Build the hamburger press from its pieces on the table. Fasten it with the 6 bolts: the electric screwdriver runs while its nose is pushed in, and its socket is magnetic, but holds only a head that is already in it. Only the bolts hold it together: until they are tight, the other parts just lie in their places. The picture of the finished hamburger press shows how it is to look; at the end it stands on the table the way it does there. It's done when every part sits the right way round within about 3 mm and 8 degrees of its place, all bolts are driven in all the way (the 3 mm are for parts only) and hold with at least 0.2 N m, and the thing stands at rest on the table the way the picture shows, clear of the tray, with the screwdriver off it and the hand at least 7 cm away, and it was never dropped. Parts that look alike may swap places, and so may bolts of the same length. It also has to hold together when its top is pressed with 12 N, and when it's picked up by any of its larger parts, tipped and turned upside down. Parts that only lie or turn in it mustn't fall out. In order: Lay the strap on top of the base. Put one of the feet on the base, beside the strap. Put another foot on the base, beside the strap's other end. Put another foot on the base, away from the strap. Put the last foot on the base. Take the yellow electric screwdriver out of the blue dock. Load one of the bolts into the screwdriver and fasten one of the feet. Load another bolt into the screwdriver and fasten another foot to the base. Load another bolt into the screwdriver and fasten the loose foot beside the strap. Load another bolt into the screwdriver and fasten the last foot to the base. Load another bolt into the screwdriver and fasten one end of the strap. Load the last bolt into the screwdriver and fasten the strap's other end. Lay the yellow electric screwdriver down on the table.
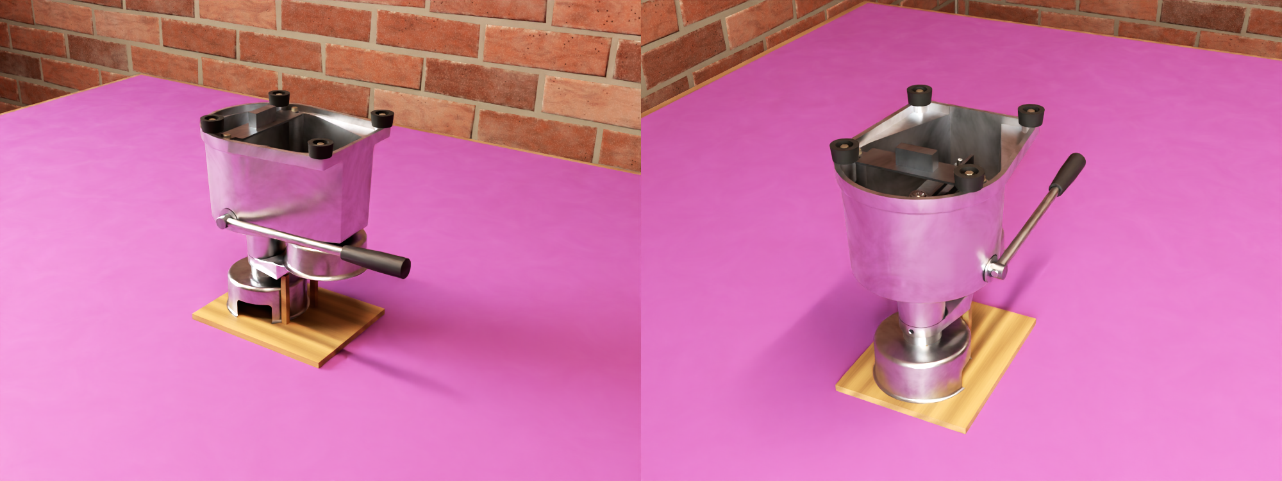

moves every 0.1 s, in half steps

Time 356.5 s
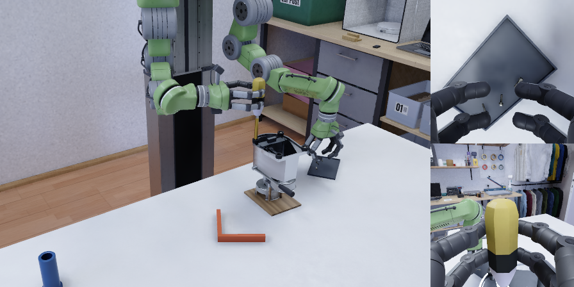C527 R530623570597506524524500403026t518479646i518521645m482521646r482479645e456645627 L596700619500600500407500463024t518520631i518480631m482480631r482519631e549639681

Ri499455473m499454471r499545471
R499506503i499455473m499454471r499545471
Ri499455473m499454471r499545471
R497506503i499455473m499454471r499545471
R495506504i499455473m499454471r499545471
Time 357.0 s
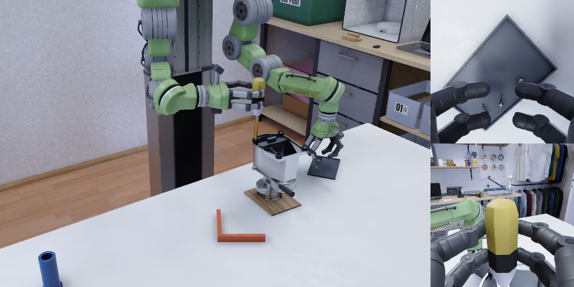C527 R529623570597506524524500403026t518479646i518521645m482521646r482479645e456645627 L596700619500600500407500463024t518520631i518480631m482480631r482519631e549639681

Ri499456473m499454471r499545471
R498504501i499455473m499454471r499545471
R499504498i499455473m499454471r499545471
R501506497i499455473m499454471r499545471
Ri499455473m499454471r499545471
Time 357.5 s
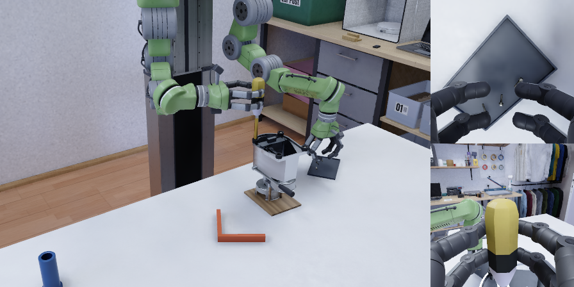C527 R529623570597506524524500403026t518479646i518521645m482521646r482479645e456645627 L596700619500600500407500463024t518520631i518480631m482480631r482519631e549639681

R500506500i499455473m499454471r499545471
R500506500i499455473m499454471r499545471
R503506501i499455473m499454471r499545471
Ri499455473m499454471r499545471
R502506504i499455473m499454471r499545471
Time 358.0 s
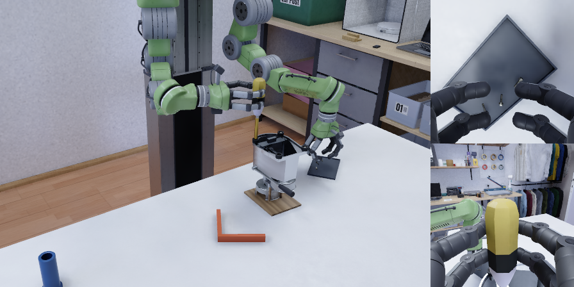C527 R530623570597506524524501403026t519479646i518521645m482521646r482479645e456645626 L596700619500600500407500463024t518520631i518480631m482480631r482519631e549639681

R500506504i499455473m499454471r499545471
Ri499455473m499454471r499545471
R497506503i499455473m499454471r499545471
Ri499455473m499454471r499545471
R497506503i499455473m499454471r499545471
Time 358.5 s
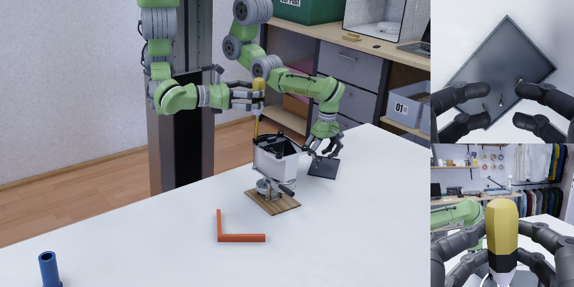C527 R530623570597506524524500403026t518479646i518521645m482521646r482479645e456645627 L596700619500600500407500463024t518520631i518480631m482480631r482519631e549639681

R496506502i499455473m499454471r499545471
Ri499455473m499454471r499545471
R499504498i499455473m499454471r499545471
Ri499455473m499454471r499545471
Ri499455473m499454471r499545471
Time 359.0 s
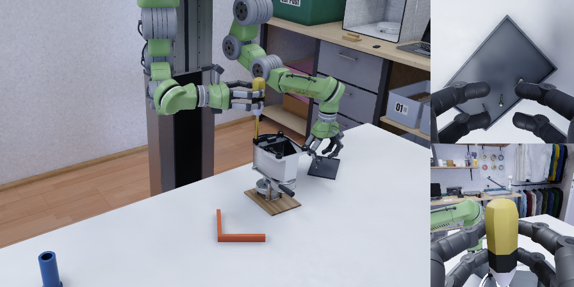C527 R530623570597506524524500403026t518479646i518521645m482521646r482479645e456645627 L596700619500600500407500463024t518520631i518480631m482480631r482519631e549639681

Ri499455473m499454471r499545471
Ri499455473m499454471r499545471
Ri499455473m499454471r499545471
Ri499455473m499454471r499545471
Ri499455473m499454471r499545471
